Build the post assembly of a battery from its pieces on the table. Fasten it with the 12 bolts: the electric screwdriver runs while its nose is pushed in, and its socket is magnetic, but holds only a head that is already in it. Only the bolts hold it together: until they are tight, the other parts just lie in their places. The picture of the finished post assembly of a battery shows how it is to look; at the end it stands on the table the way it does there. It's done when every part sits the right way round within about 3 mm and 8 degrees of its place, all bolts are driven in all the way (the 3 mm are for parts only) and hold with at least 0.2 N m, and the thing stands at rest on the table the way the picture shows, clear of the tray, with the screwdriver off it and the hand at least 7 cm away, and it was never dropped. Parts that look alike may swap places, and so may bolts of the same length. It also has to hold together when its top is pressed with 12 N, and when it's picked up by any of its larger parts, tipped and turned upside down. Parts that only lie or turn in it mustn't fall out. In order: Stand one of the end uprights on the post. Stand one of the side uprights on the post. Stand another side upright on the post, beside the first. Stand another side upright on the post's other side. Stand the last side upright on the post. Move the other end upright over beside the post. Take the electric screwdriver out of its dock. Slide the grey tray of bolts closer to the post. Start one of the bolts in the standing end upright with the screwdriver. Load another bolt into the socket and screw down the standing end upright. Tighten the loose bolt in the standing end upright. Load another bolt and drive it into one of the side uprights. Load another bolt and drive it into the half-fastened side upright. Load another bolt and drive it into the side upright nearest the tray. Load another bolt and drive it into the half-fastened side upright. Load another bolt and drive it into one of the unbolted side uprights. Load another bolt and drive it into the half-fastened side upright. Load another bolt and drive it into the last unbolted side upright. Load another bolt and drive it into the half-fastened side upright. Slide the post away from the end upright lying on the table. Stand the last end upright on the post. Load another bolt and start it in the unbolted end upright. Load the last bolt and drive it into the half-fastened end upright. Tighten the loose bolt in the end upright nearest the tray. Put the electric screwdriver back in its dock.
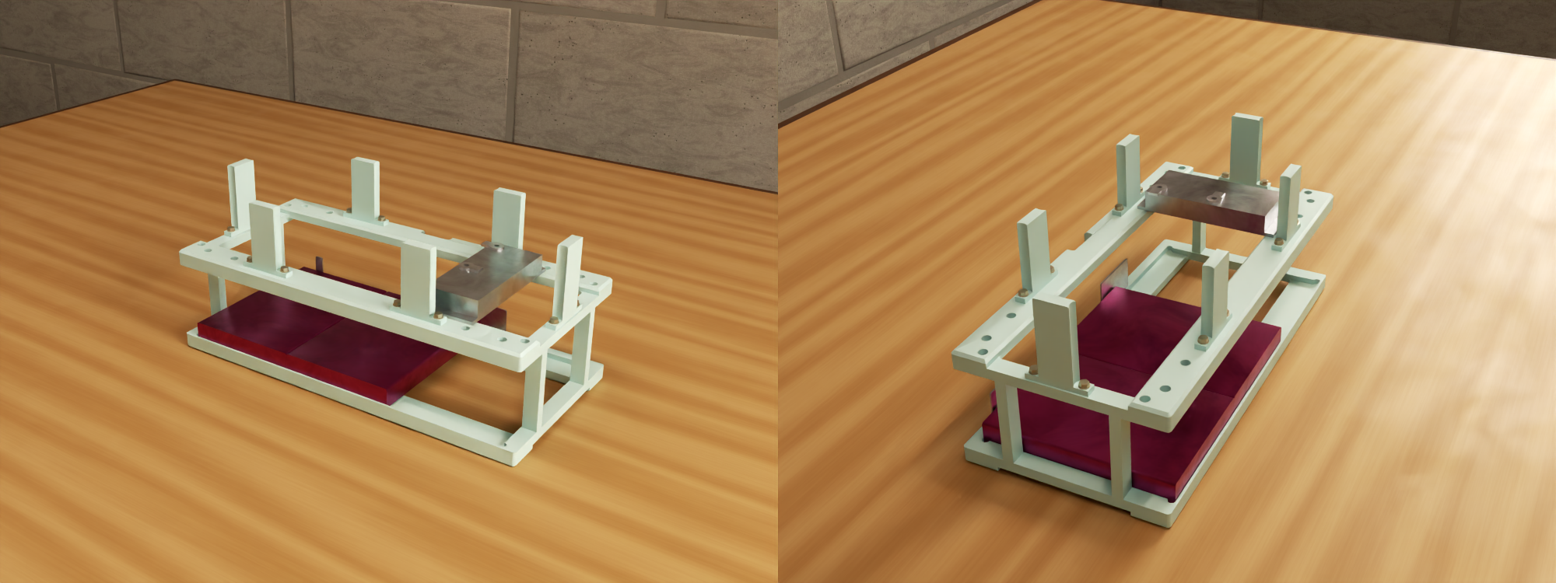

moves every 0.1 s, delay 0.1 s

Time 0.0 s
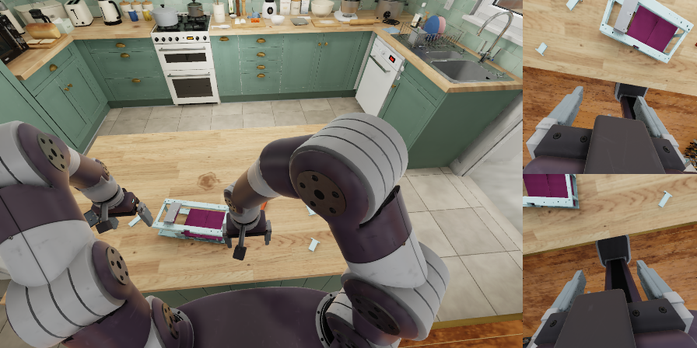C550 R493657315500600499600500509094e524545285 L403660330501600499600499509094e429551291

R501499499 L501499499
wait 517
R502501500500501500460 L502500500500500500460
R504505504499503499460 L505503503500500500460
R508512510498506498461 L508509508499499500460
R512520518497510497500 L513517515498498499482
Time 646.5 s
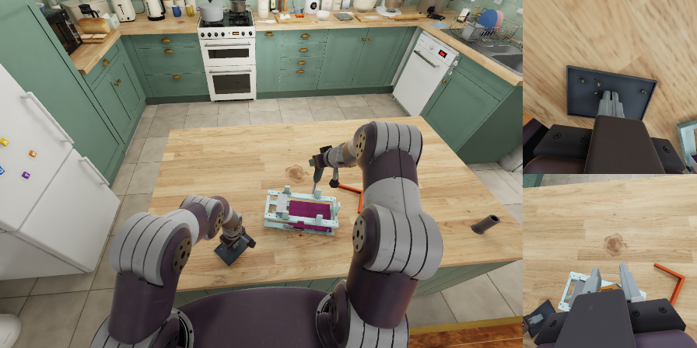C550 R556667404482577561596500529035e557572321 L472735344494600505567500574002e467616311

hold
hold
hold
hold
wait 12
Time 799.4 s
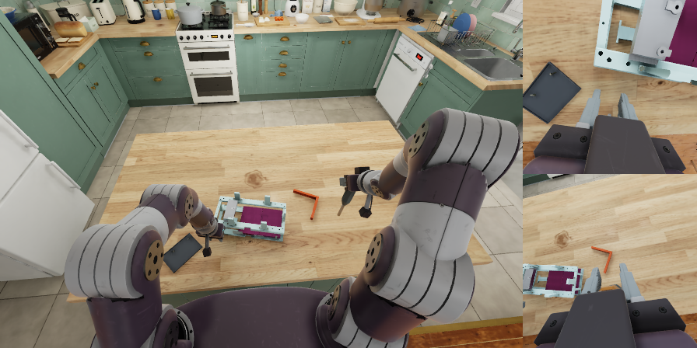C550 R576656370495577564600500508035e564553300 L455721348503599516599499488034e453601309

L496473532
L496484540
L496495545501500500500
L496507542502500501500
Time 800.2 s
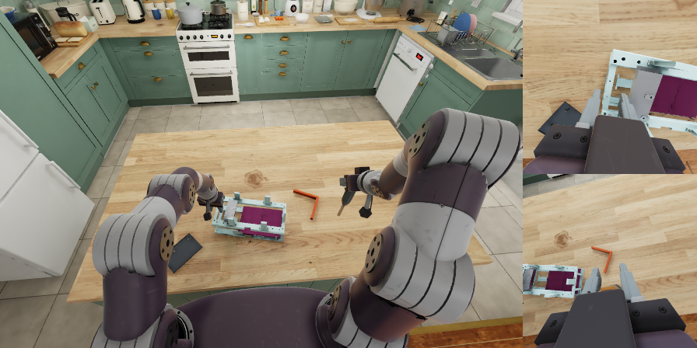C550 R577656370495577564600500508035e564552300 L452716377503599516599499488034e451608320

L499501501
hold
hold
hold
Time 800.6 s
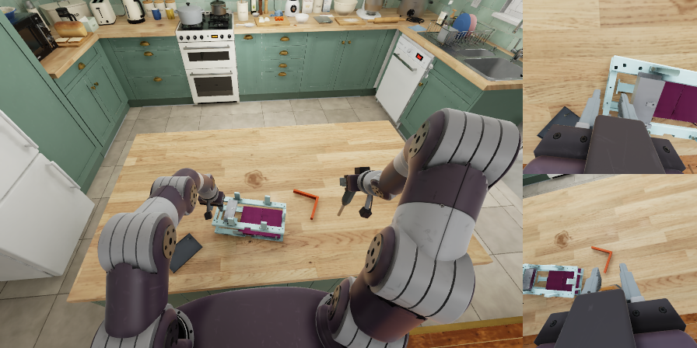C550 R577656370495577564600500508035e564552300 L452717379503599517599500488034e451610321

hold
hold
L500499499
hold
hold
hold
hold
L499499499
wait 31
L499500499
L499502499
L500504500
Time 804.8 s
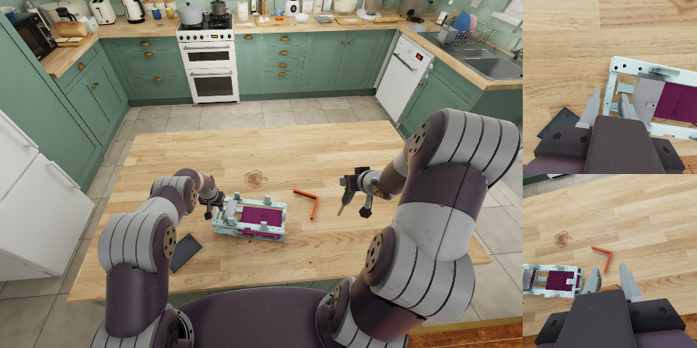C550 R577656370495577564600500508035e564552300 L452717379503599517599500488034e451610321

L500508500
L499511500500500501500
L499512499
L500510499
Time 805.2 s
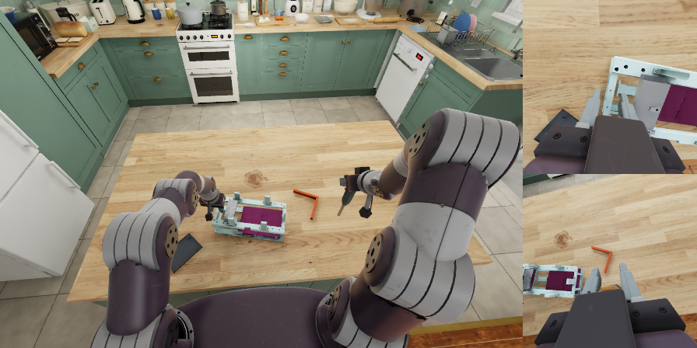C550 R577656370495577564600500508035e564552300 L452721379502599517599500488034e451614322

L500506499
L499503499
hold
hold
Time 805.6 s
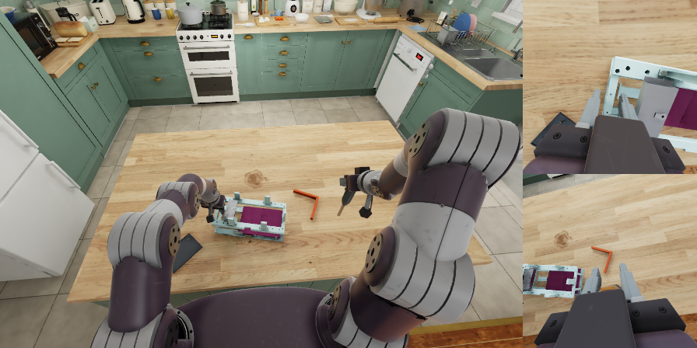C550 R577656370495577564600500508035e564552300 L452725379502599517599500488034e452617322

L500499499500500500494
hold
hold
hold
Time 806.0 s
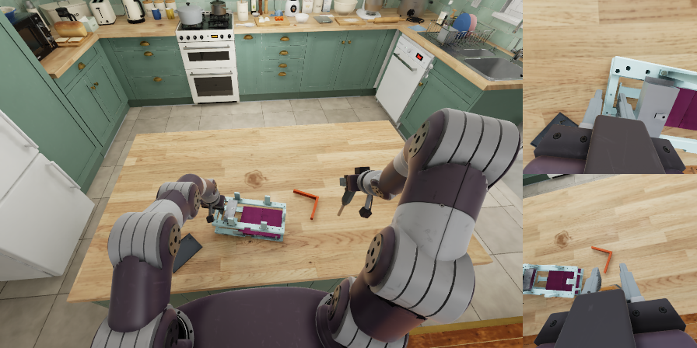C550 R577656370495577564600500508035e564552300 L452725379502599516599500488028e452617322

L499499499500500499471
hold
hold
hold
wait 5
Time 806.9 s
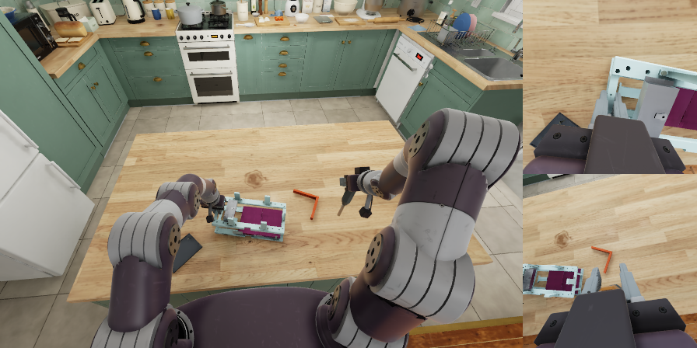C550 R576656370495577564600500508035e564552300 L452725379502599516599500488012e451617322

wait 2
L499498499501500501500
L500497499
L500495499
L501493498501500502500
L501491498501500503500
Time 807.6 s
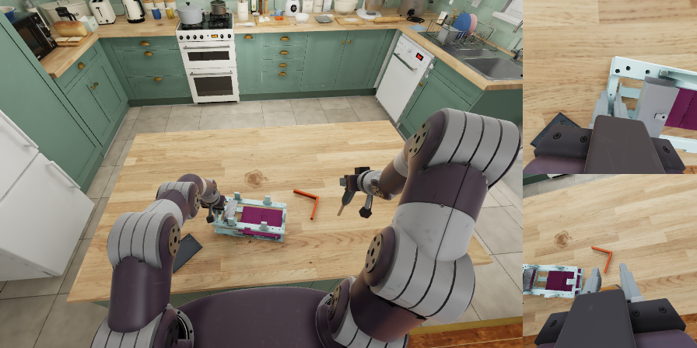C550 R577656370495577564600500508035e565552299 L452725379501599517599501488012e452617322

L501490499501500503500
L502485499
L502486499500500502500
L500495500
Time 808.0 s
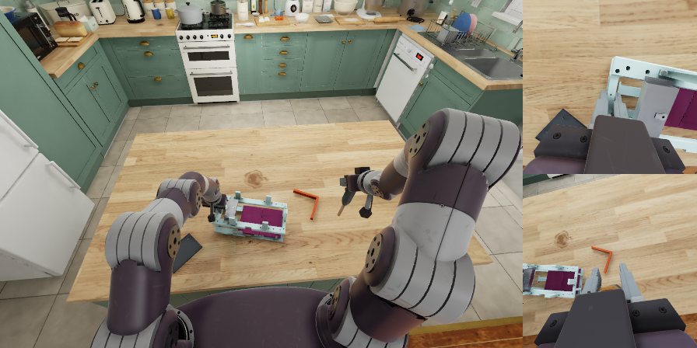C550 R577656370495577564600500508035e564552300 L453721379498598517599505488012e453613321

L500494499500500501500
L500492498
hold
hold
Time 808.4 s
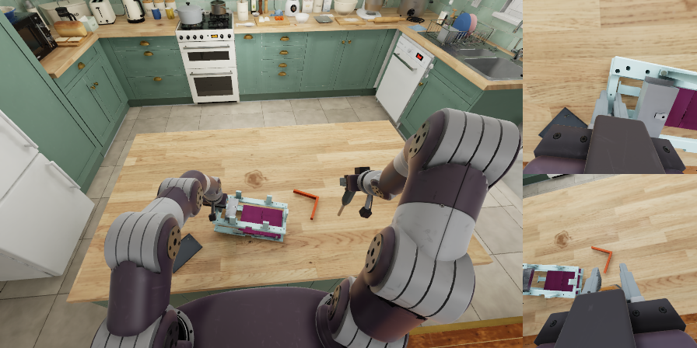C550 R576656370495577564600500508035e564552300 L453720379496598517599507488012e454612321

hold
hold
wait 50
L501496498
L503496498
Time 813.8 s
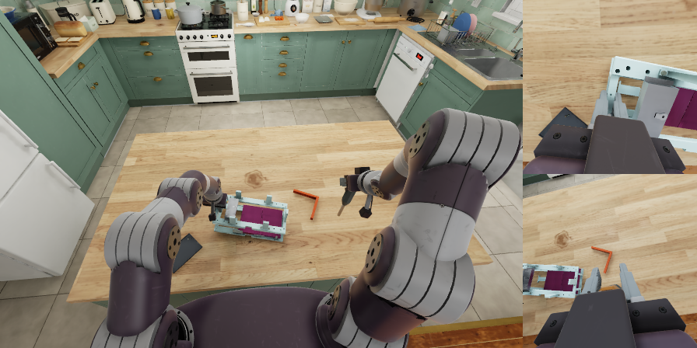C550 R577656370495577564600500508035e564552300 L453720379496598517599506488012e454612321

L506497498
R500498498 L511497497
L515497496
L518498495
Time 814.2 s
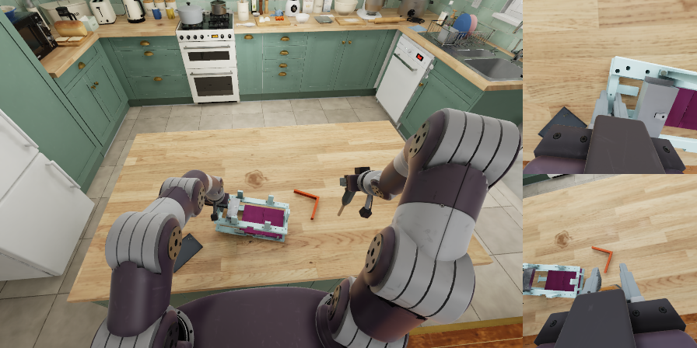C550 R577656370495577564600499508035e565552300 L456719379495598517599507488012e456612321

L517497496
L517497496
L517497496
L517497496
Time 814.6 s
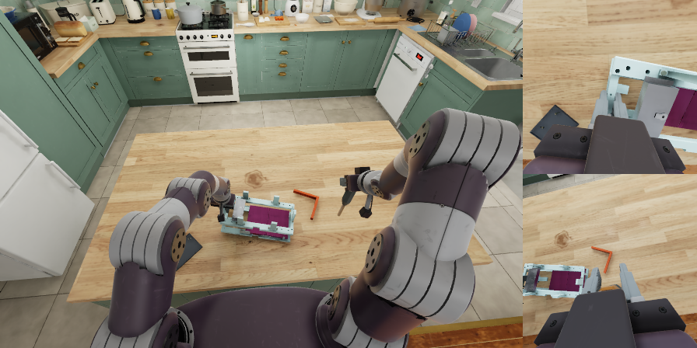C550 R577656370495577564600500508035e565552300 L463719378495598517599507488012e461612321

L517497496
L517497496
L518498496
L518497496
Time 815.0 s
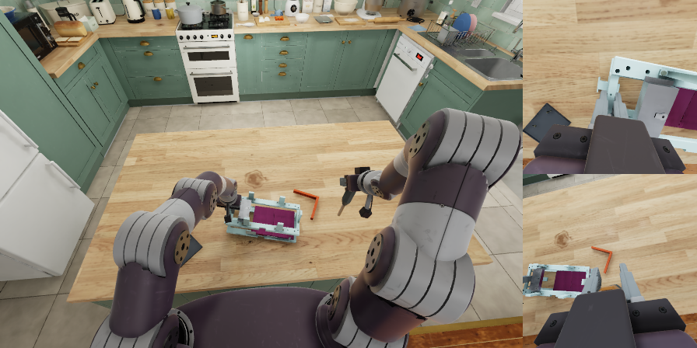C550 R577656370495577564600500508035e565552300 L468719377495598517599507488012e463612320

L517497496
L517497496
L517497495
L516497495
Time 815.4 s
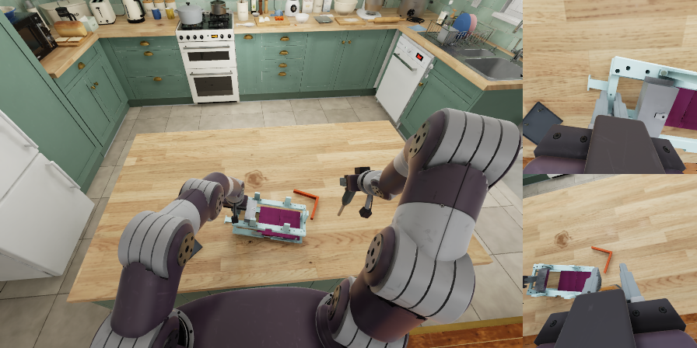C550 R577656370495577564600500508035e565552300 L475719376495598517599507488012e467612320

L513497496
L511497497
L508497497
L505498497e501508498
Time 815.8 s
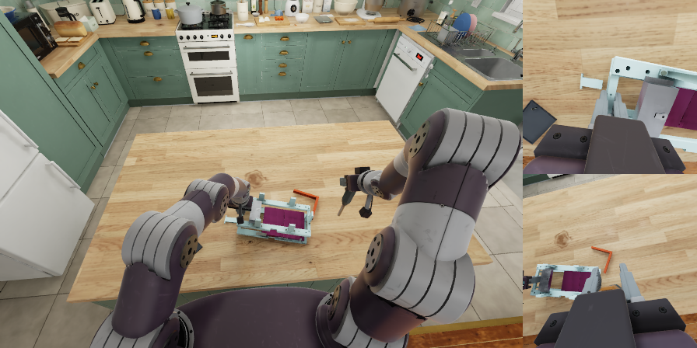C550 R577656370495577564600500508035e565552300 L480719376495598517599507488012e470612319

L502499498500501498500
L501500498
L500501498500500498500
L500502498500500497500
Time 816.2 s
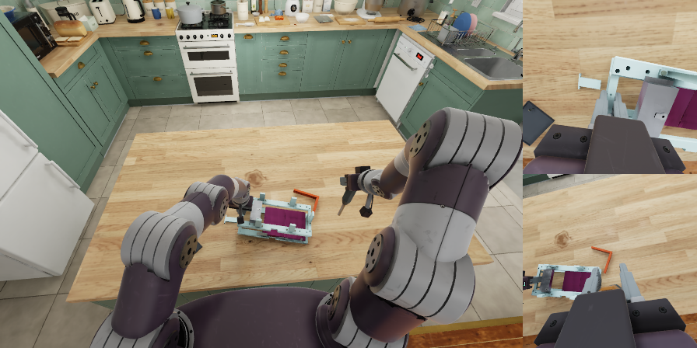C550 R577655370495577564600500508035e564552299 L480720376497598517599506488012e470613318

L500502498
L500501499500501498500
L500501499500501498500
L501500498
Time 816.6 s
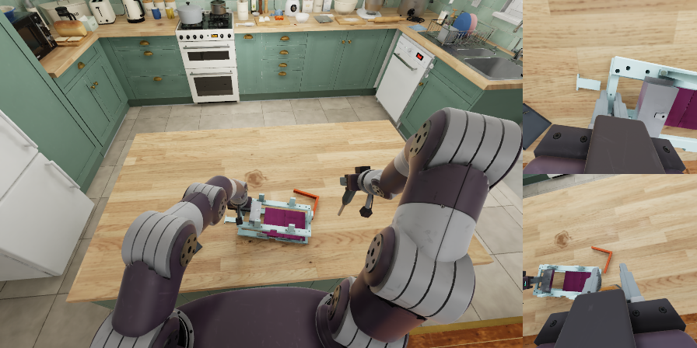C550 R577655370495577564600500508035e564552299 L479722376500599517599502488012e468615319

L500500497500500498500
hold
L501499498
hold
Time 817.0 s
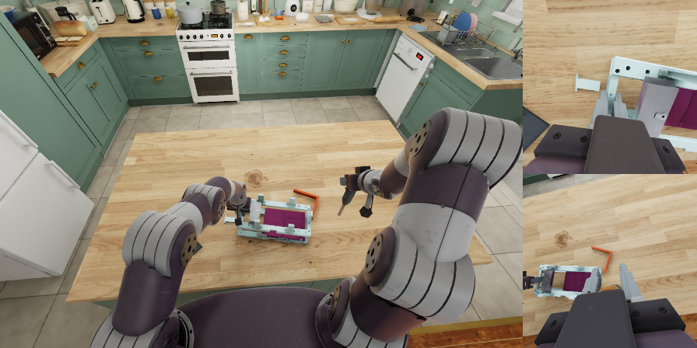C550 R577655370495577564600500508035e564552299 L479723376501599517599501488012e468616319

L501498498
hold
hold
hold
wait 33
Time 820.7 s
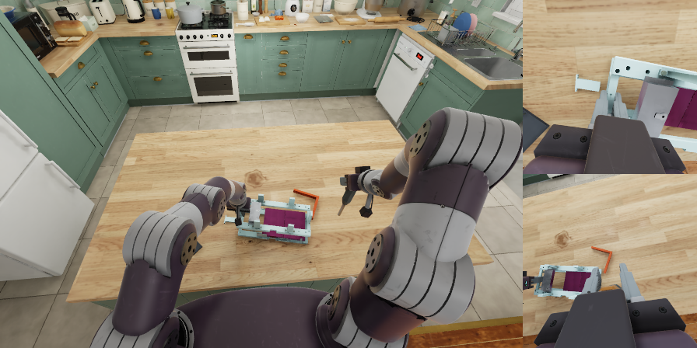C550 R577655370495577564600500508035e564552299 L479723376501599517599501488012e468616319

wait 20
L501498498
L500499498
hold
L500498498
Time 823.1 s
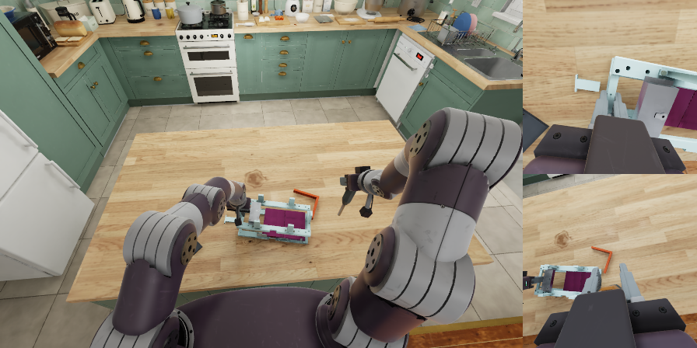C550 R577655370495577564600500508035e564552299 L479724376502599517599500488012e467617319

L500498498
L500499498
hold
hold
L501500498
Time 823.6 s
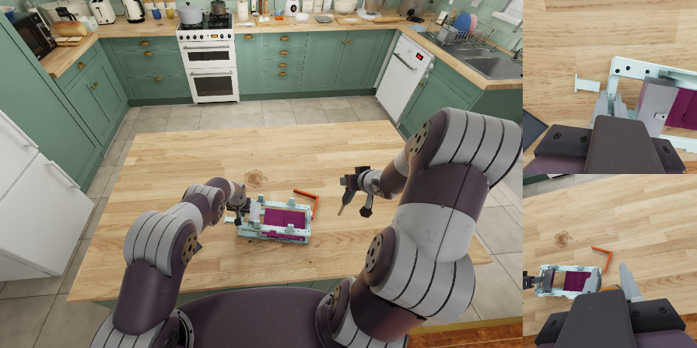C550 R577655370495577564600500508035e564552300 L479724376502599517599500488012e467617319

hold
L500493498
hold
L500495499
L500497498500500499500
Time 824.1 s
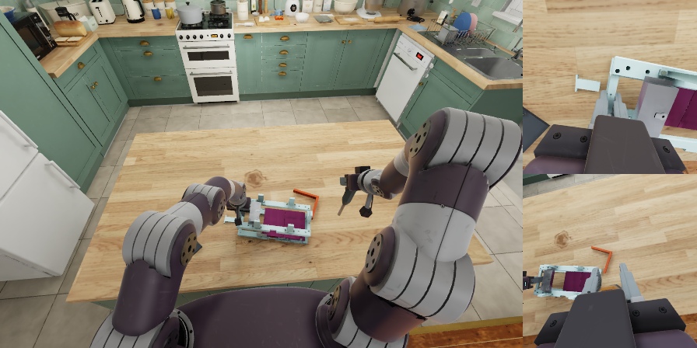C550 R576656370495577564600500508035e564552299 L479723376501599517599501488012e467616319

hold
hold
hold
hold
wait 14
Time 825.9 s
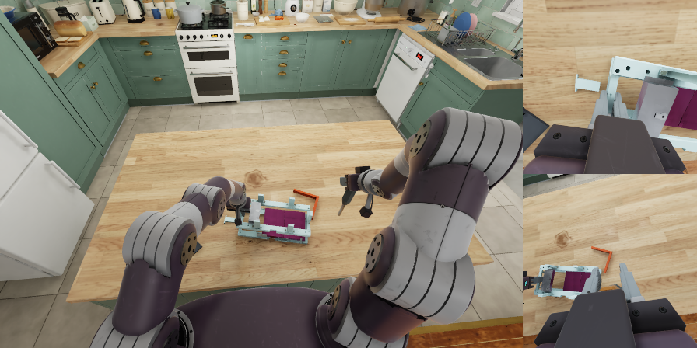C550 R577656370495577564600500508035e564552299 L479723376501599517599501488012e467616319

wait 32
L500497498
L500498498
L500504499500500499520
hold
hold
hold
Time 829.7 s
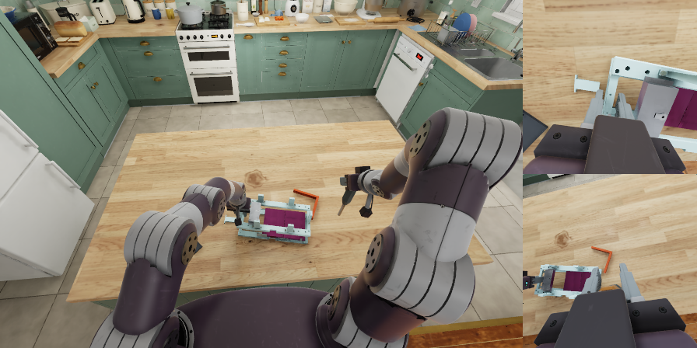C550 R577655370495577564600500508035e564552300 L479724376502599517599500488032e467617320

hold
hold
hold
hold
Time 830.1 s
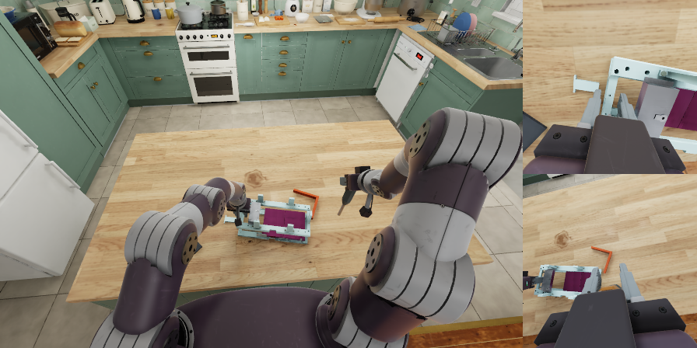C550 R576656370495577564600500508035e564552300 L479725376502599516599500488032e467617320

hold
L499495499
L499489499500501500512
L498479498500503501500
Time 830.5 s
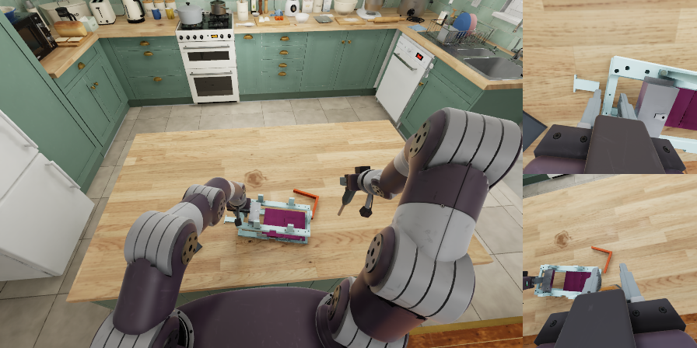C550 R576656370495577564600500508035e564552300 L479724376502599516599500488032e467617320

L496470498499507501500
L489467500497518502500
L480471501496530503500
L474486502495536503500
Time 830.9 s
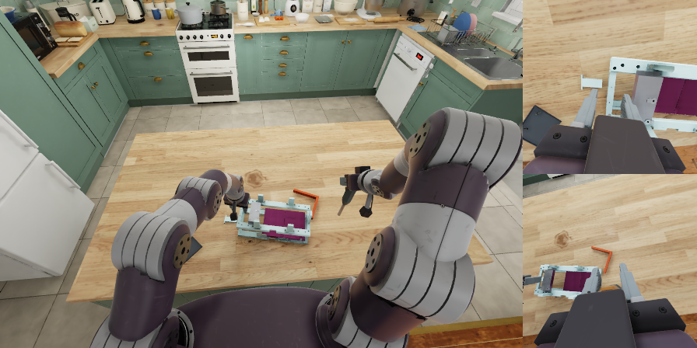C550 R576656370495577564600500508035e564552300 L477713376503599515597501475044e465607319

L471503503494538502500
L478519501495539500500
L488528499497538498500
L494533498499538497500
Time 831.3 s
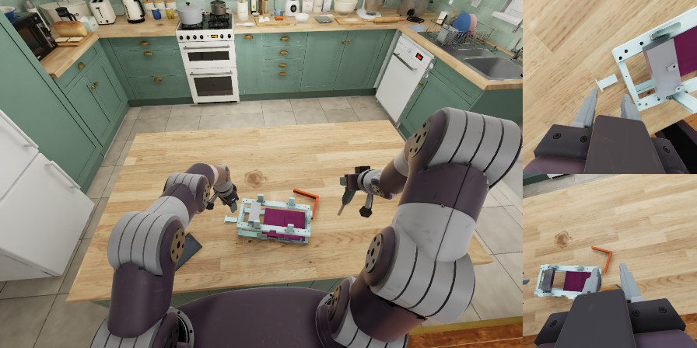C550 R577655370495577564600500508035e564552300 L467713377507600504568499427044e458610323

L496534498500538496500
L496532498502536495500
L496529499504533495500
L497523500504526496500
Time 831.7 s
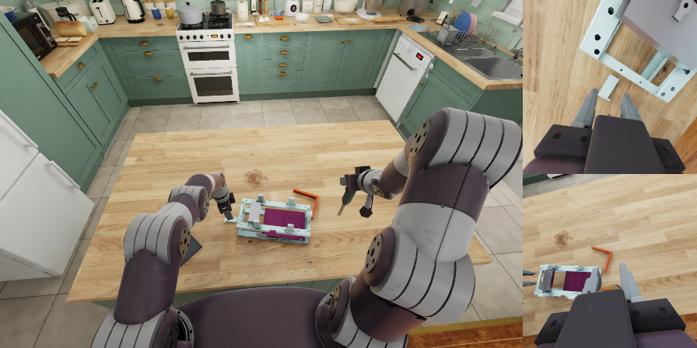C550 R577655370495577564600500508035e564552300 L465728377513599497518495402044e455626325

L498515500504517497500
L499507499503508498500e498506501
hold
hold
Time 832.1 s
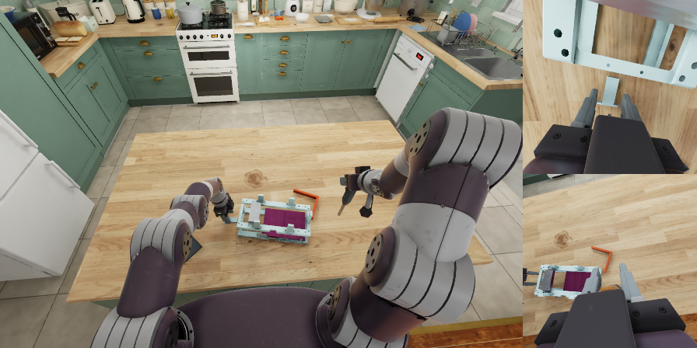C550 R577655370495577564600500508035e564552299 L464735377518598497490499401044e453634325

hold
L499499499500500500500
hold
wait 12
R499498498500500500506 L500499499500500500497
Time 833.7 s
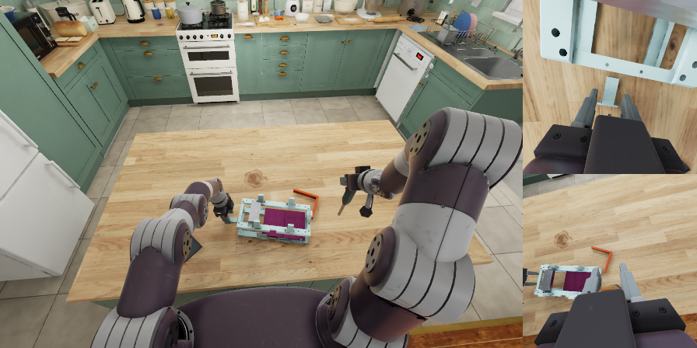C550 R577655370495577564600500508035e564552299 L464735377518598498490499401044e453634325

L500500499
L499502499500500500497
L499503499
L499504499
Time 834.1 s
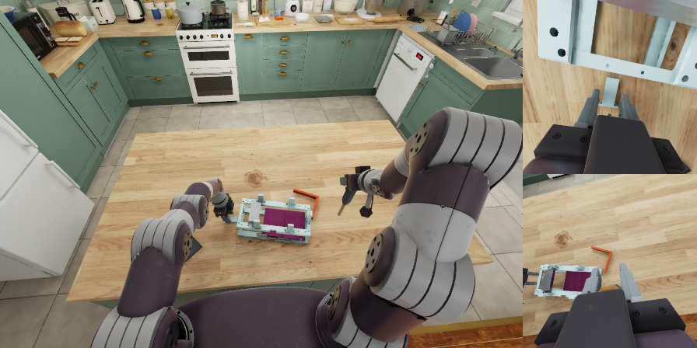C550 R577655370495577564600500508035e564552299 L464736377518598497490499401038e453635325

L499504499
L499503499
L499502499
L499503498500500500503
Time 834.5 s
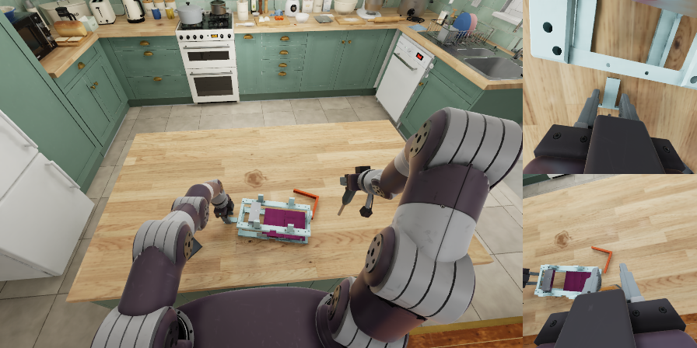C550 R577655370495577564600500508035e564552299 L464738377518598497490499401038e453637325

L499503499e500501503
L499502499501500500497
hold
L500500499500500500497
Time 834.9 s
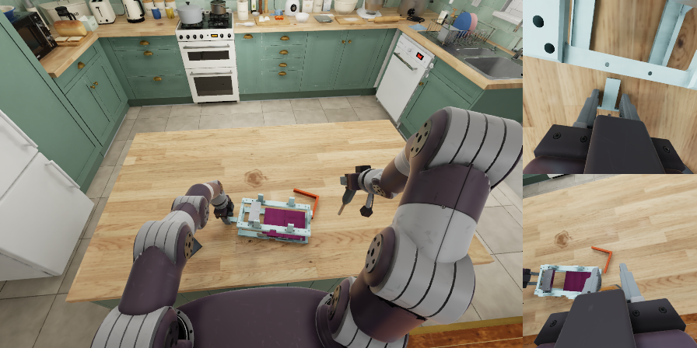C550 R577655370495577564600500508035e564551299 L464739377517598498490499401037e453637326

hold
L500501499
hold
hold
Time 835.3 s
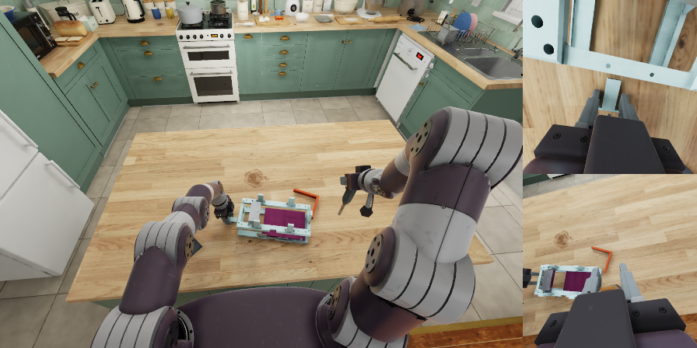C550 R577655370495577564600500508035e564551299 L464739378517598497490499401036e453638326

L499499499
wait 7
L499499498500500500497
hold
L500499499500500500497
L500499499
